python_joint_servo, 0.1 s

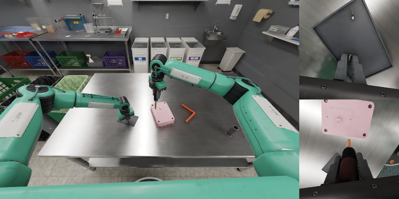R joints 81 24 -77 94 -98 100 128, 598 -59 272, -1 1 -100, -87 -50 0, 30. L joints 83 29 -119 90 83 -58 -87, 581 153 15, 0 0 -100, 47 -88 0, 9. Torso joints 676. Base. Camera 138 -2 709, 70 -2 -72, -3 -100 0
right.servo_j([1.413, 0.412, -1.340, 1.632, -1.705, 1.737, 2.239])
right.gripper.move(0.030)
left.servo_j([1.451, 0.502, -2.073, 1.569, 1.443, -1.014, -1.515])
left.gripper.move(0.009)
torso.move(0.676)
base.move(0.000, 0.000, 0.000)

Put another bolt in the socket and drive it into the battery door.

right.servo_j([1.414, 0.412, -1.340, 1.632, -1.704, 1.738, 2.240])
right.gripper.move(0.010)
left.servo_j([1.450, 0.502, -2.074, 1.570, 1.442, -1.013, -1.514])
left.gripper.move(0.000)
